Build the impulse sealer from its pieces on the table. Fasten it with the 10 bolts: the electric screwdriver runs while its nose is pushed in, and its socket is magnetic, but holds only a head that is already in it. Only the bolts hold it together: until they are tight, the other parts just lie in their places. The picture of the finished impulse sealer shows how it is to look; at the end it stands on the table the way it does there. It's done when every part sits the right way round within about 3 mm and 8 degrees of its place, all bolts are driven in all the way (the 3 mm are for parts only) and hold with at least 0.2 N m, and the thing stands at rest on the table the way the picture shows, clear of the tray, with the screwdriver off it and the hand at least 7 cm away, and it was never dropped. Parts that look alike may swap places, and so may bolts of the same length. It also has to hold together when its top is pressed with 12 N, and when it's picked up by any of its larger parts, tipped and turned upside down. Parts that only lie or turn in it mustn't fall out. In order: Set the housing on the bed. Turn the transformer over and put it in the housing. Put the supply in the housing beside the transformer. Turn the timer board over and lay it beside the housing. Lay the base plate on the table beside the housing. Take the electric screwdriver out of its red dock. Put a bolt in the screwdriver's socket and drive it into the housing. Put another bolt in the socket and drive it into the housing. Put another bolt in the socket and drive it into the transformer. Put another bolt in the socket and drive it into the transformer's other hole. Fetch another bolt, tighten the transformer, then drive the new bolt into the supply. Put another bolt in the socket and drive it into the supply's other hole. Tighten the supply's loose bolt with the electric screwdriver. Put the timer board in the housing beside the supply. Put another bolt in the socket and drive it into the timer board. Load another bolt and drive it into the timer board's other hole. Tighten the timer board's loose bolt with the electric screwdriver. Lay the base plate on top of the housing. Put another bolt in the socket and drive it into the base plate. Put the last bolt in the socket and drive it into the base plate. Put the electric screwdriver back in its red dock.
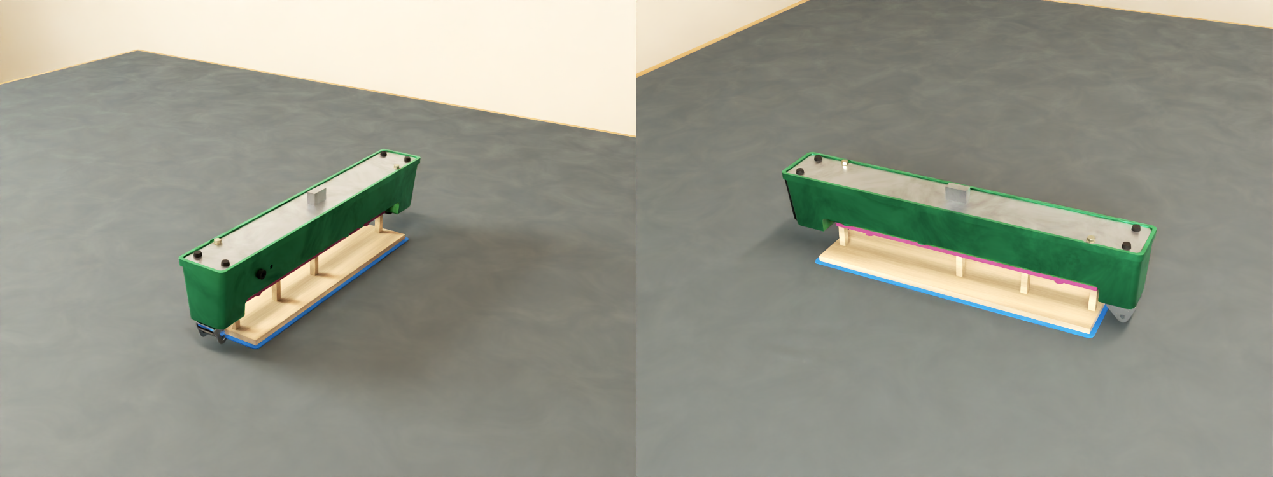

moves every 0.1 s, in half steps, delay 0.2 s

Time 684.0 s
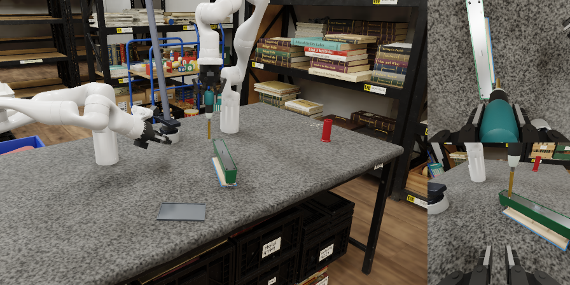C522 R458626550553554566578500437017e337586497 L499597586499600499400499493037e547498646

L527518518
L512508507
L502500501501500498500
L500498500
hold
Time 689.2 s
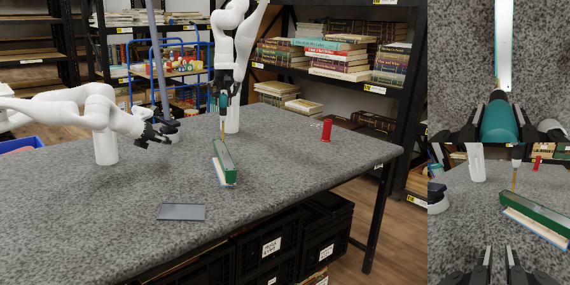C522 R458626550553554566578500437017e337586497 L511603594500600500401500486037e549495657

hold
L500494500
L500490500
L500490500
L497494501
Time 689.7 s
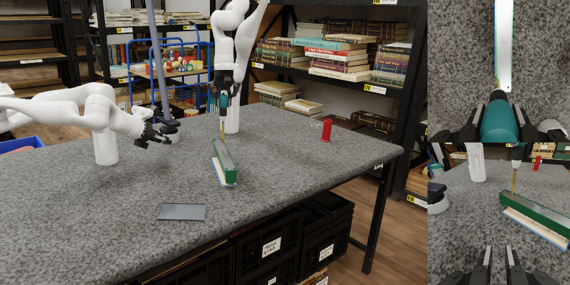C522 R458626550553554566578500437017e337586497 L511603594500600500401500486037e549495657

hold
hold
L500500500
L500504500
L500504500
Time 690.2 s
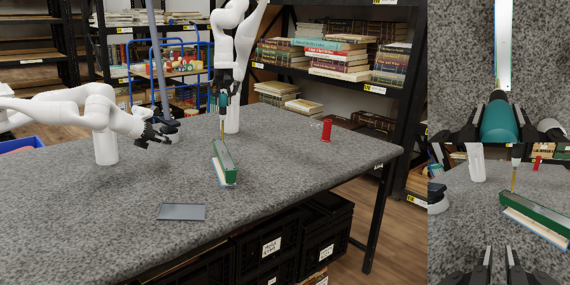C522 R458626550553554566578500437017e337586497 L511602594500600500401500486037e548494657

L500504500
hold
L500504500
hold
hold
hold
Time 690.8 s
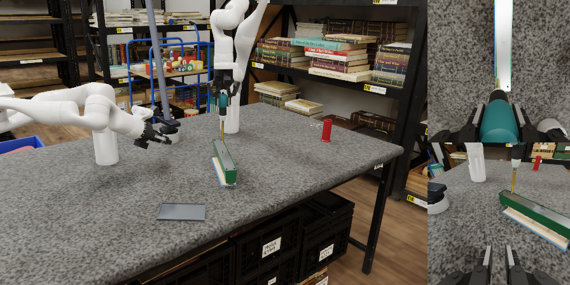C522 R458626550553554566578500437017e337586497 L511603594500600500401500486037e548494657

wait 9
L500502500
L500498500
L502494501
L504494502
hold
L503498499
L503500499
L502502501
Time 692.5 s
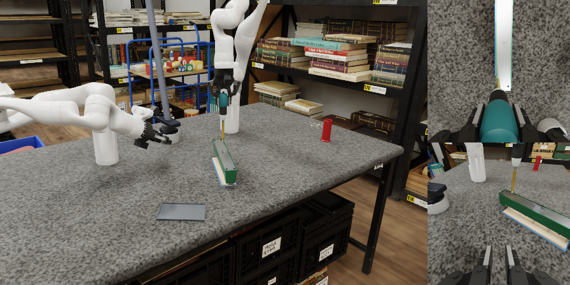C522 R458626550553554566578500437017e337586497 L511602595500600500401500486037e548494658

L500504500
L500504500
L500504500
hold
hold
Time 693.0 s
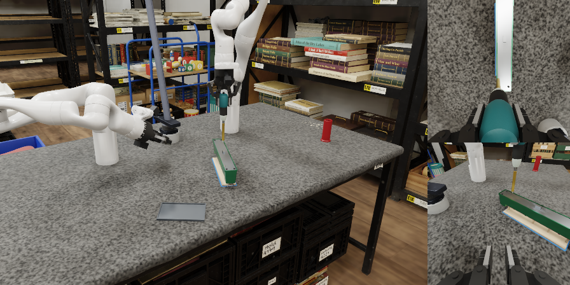C522 R458626550553554566578500437017e337586497 L511602594500600500401500486037e549494657

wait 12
L500498500
L500494500
L498494499
L497496497
hold
L499502497
L498502499
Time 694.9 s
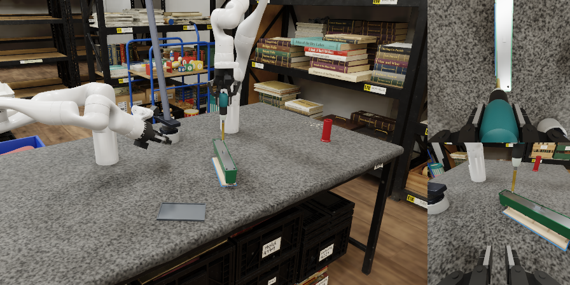C522 R458626550553554566578500437017e337586497 L511602594500600500401500486037e548494657

L500504500
L500504500
hold
L499500502
hold
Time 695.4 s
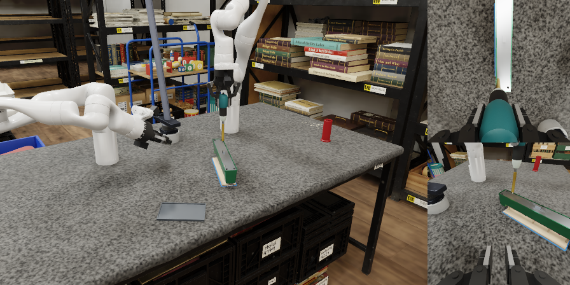C522 R458626550553554566578500437017e337586497 L511603594500600500401500486037e549495656

L500498500
hold
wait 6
L501498503
L501500503
L501502503
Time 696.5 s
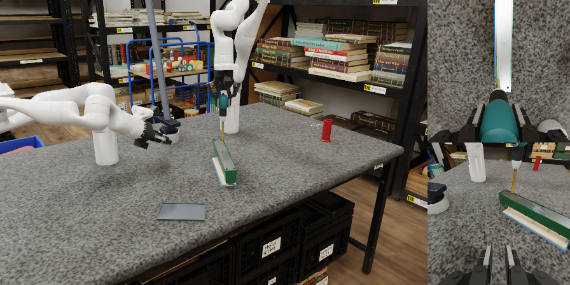C522 R458626550553554566578500437017e337586497 L511603594500600500401500486037e549495656

L500504500
L498504499
hold
L498502499
L501502498
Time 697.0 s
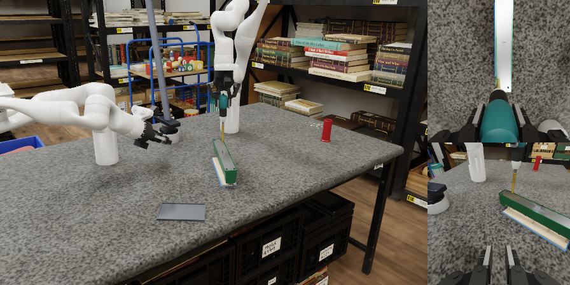C522 R458626550553554566578500437017e337586497 L511604594500600500401500486037e549495656

hold
L504502500
hold
L504502502
L501502503
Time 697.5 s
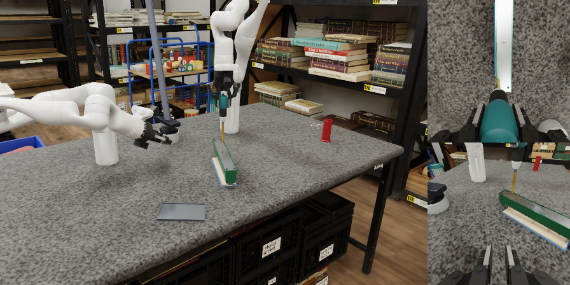C522 R458626550553554566578500437017e337586497 L511604594500600501401500486037e549495656

L500502504
L498502504
L497502503e505504493
L498502499
L499502497
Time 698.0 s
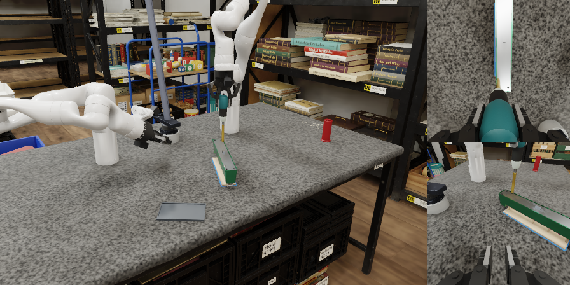C522 R458626550553554566578500437017e337586497 L511604594500600500401499486037e548494658

L501502498
hold
hold
hold
hold
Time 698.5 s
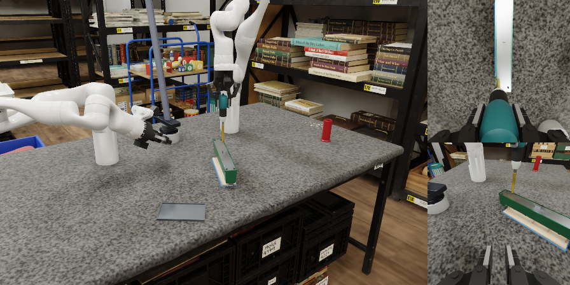C522 R458626550553554566578500437017e337586497 L511604594500600500401500486037e549495656

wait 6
L502504501
L502508501
L502510501
L502512501
L502512501
hold
L502510501
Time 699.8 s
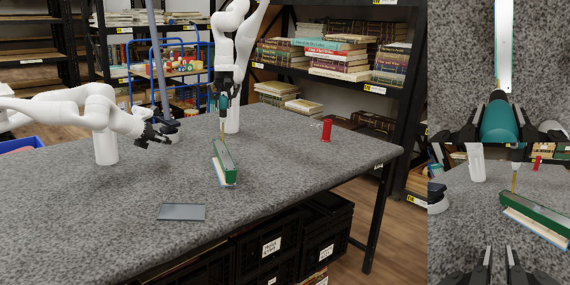C522 R458626550553554566578500437017e337586497 L511605594500600500401500486037e550495656

hold
hold
L502510501
hold
L502510501
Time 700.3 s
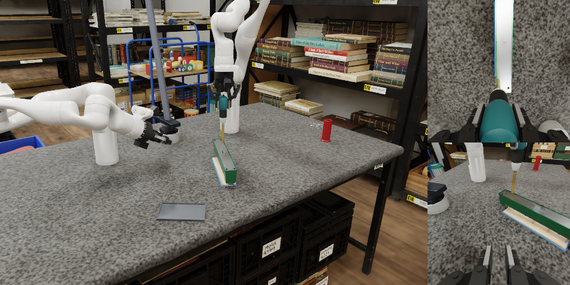C522 R458626550553554566578500437017e337586497 L511605594500600500401500486037e550495656

hold
L502510501
hold
hold
L502510501
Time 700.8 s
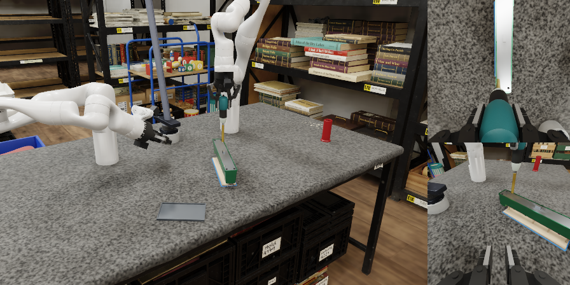C522 R458626550553554566578500437017e337586497 L511605594500600500401500486037e550495656

hold
L502510501
hold
L502510501
hold
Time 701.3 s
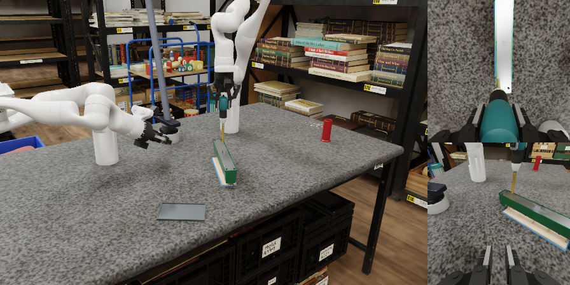C522 R458626550553554566578500437017e337586497 L511605594500600500401500486037e550495656

L502510501
hold
L502510501
hold
L502510501
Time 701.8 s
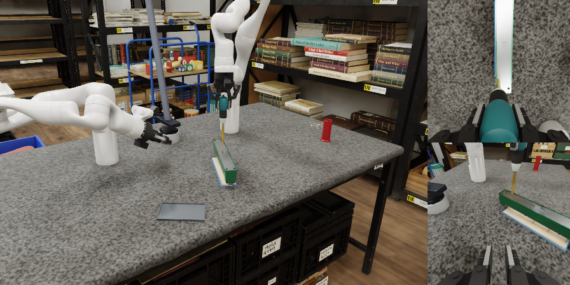C522 R458626550553554566578500437017e337586497 L511605594500600500401500486037e550495656

hold
hold
hold
L502510501
hold
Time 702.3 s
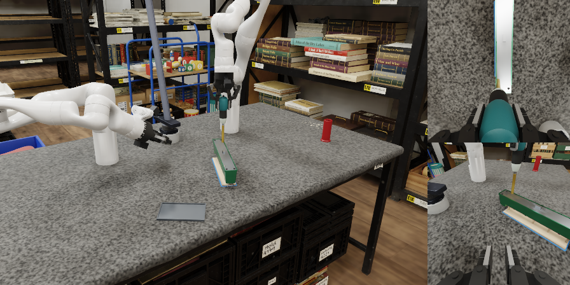C522 R458626550553554566578500437017e337586497 L511606594500600500401500486037e550495655

hold
hold
hold
hold
hold
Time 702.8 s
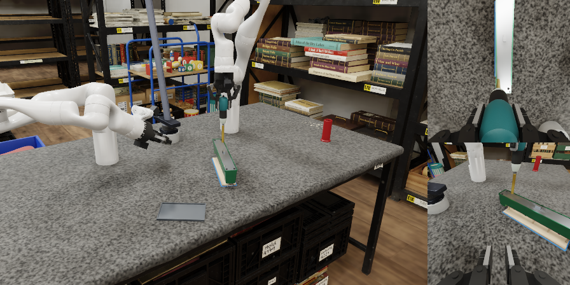C522 R458626550553554566578500437017e337586497 L511606594500600500401500485037e550495655

hold
hold
hold
hold
hold
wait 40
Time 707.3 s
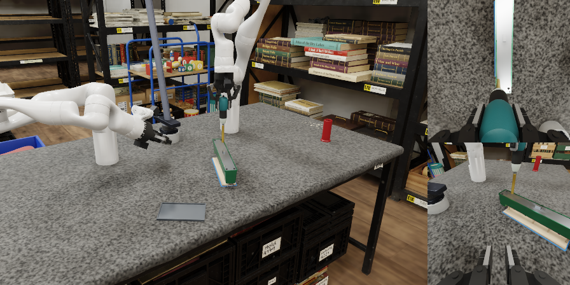C522 R458626550553554566578500437017e337586497 L511606594500600500401500486037e550495655

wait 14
L500496500
L500462500
L509438504
L530442512500504500500
L556466523500510500500
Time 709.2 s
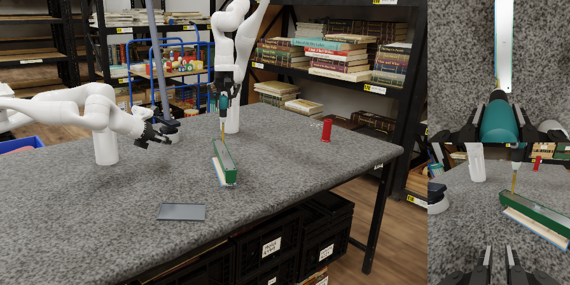C522 R458626550553554566578500437017e337586497 L511603594500600501401500486037e549495657

L575484533500512500500e504488564
L583490536500512500500
L587494540502512501500
L586494539502514501500
L586494539502514501500
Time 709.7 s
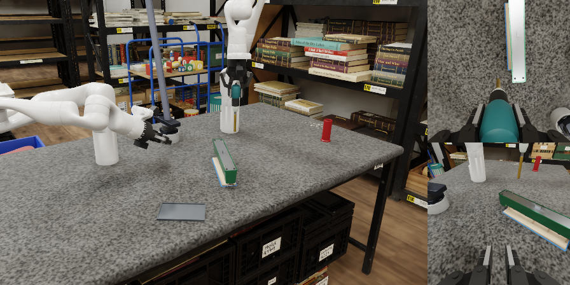C522 R458626550553554566578500437017e337586497 L526594601500600500400500494037e548491673

L586494537500512500500e493498543
L591496541501512498500
L595496543501514498500
L597494544500516500500e518506535
L598494546500514500500
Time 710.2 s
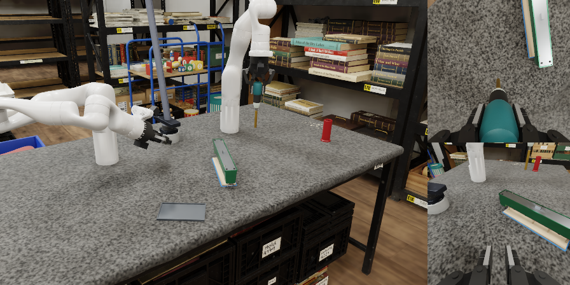C522 R458626550553554566578500437017e337586497 L549593611499600500400499506037e545490686

L598494546500514500500
L599494544503516499500
L599494544503516499500e558520532
L599494543500514500500
L599494543500514500500
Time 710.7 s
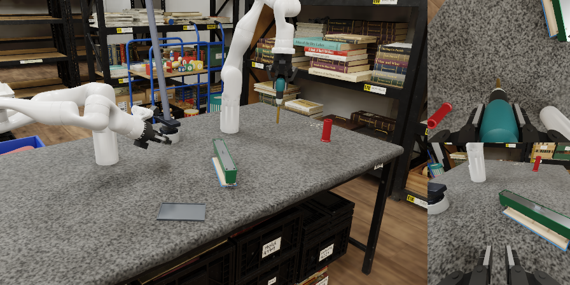C522 R458626550553554566578500437017e337586497 L575592623499600500402499521037e552492696

L599494543500514500500
L599494544501514498500
L599494544501514498500
L597494542500516500500e559536524
L597494542500516500500
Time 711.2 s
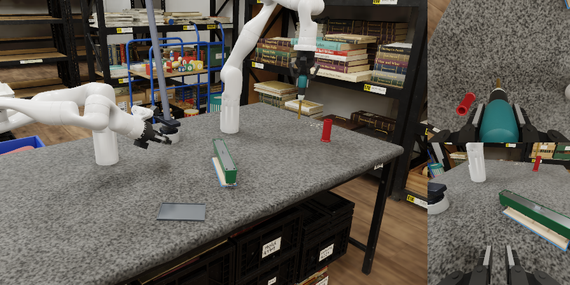C522 R458626550553554566578500437017e337586497 L601591635499600500406499534037e567499705

L599494543500514500500
L598494540501514498500
L590498539503514499500e553540507
L575506533501512498500
L550522520500508500500
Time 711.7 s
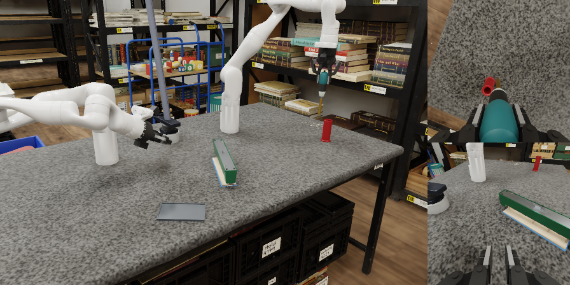C522 R458626550553554566578500437017e337586497 L628589647498600499412499547037e582509710

L523538507
L505554498501502498500
L499562497
L498570499
L498572499e521524513
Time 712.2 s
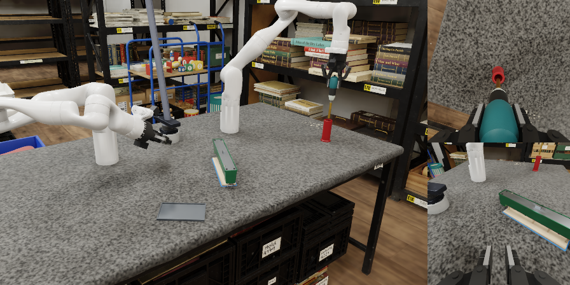C522 R458626550553554566578500437017e337586497 L639597652498600500415499553037e590516712

L496566498
L497560501
L498548499
L500536500
L501522498
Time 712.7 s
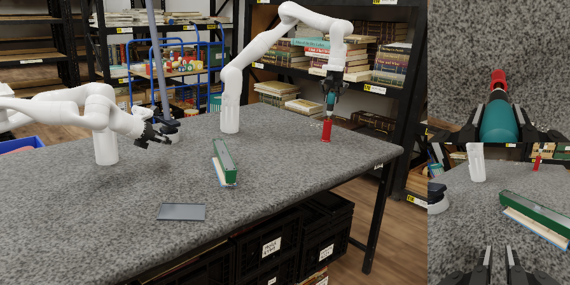C522 R458626550553554566578500437017e337586497 L639616652499600500415499553037e595521715

L500516500
L500510500
L502504501
hold
L502502501
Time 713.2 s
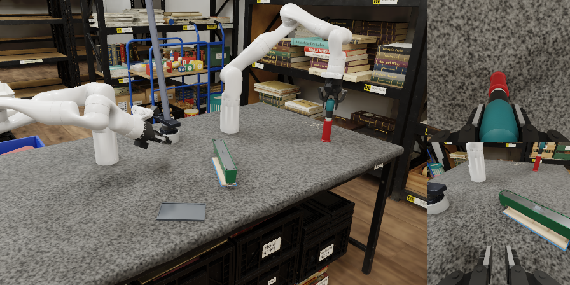C522 R458626550553554566578500437017e337586497 L639622652498600500415499553037e597524715

hold
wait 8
L502502501500500500515
L502502501500500500511
hold
hold
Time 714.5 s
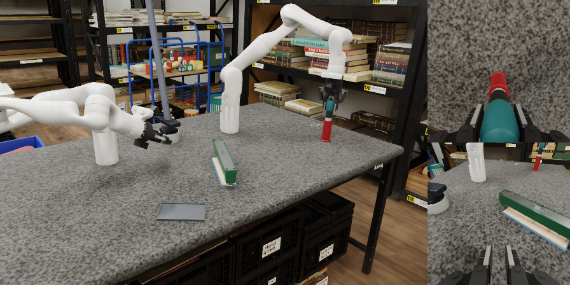C522 R458626550553554566578500437017e337586497 L639623652498600500415498553051e597524715

L500496500501500498516
L500488500
L500472500
L499452502e487488501
L502436501
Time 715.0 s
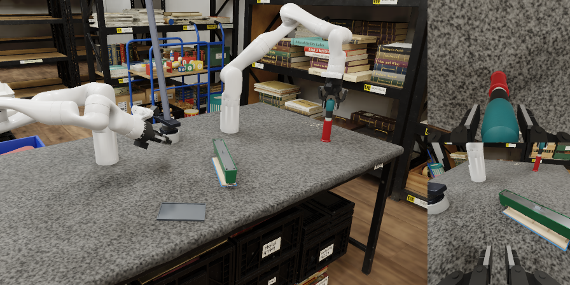C522 R458626550553554566578500437017e337586497 L639621652499600500415499553060e597523715

L500434500
L500440500
L500448500
L502460501
L502474501
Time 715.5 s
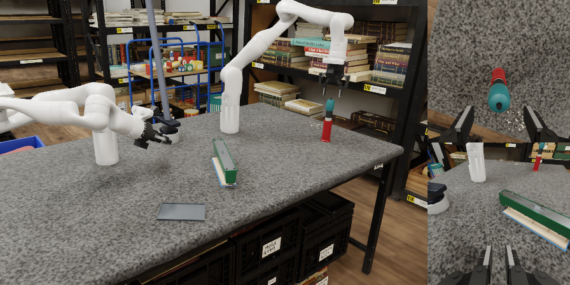C522 R458626550553554566578500437017e337586497 L639605652499600500415499553064e592518714

L501486498
L500494500
hold
hold
hold
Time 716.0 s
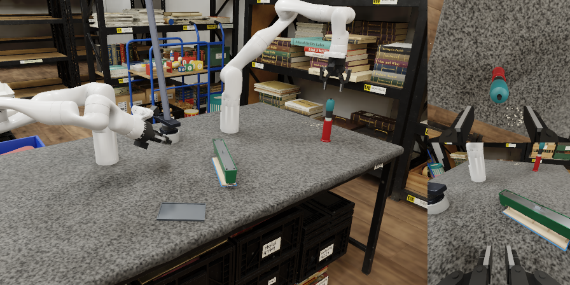C522 R458626550553554566578500437017e337586497 L639600652499600500415499553064e590516713

hold
hold
hold
hold
hold
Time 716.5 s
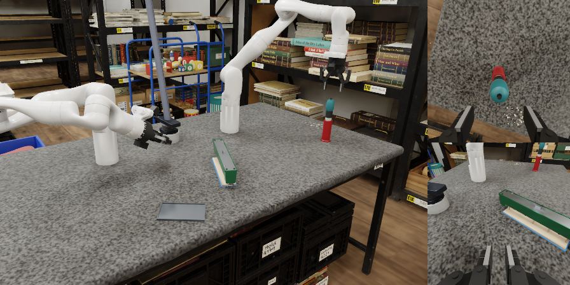C522 R458626550553554566578500437017e337586497 L639600652499600500415499553064e590516713

hold
hold
hold
hold
hold
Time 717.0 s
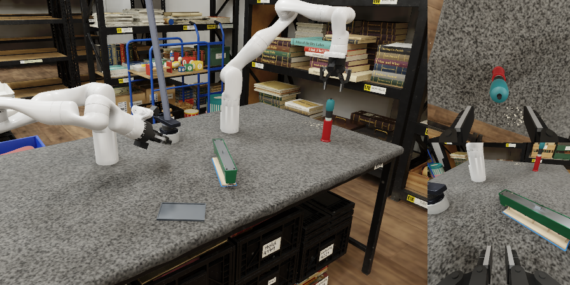C522 R458626550553554566578500437017e337586497 L639600652499600500415499553064e590516713

done
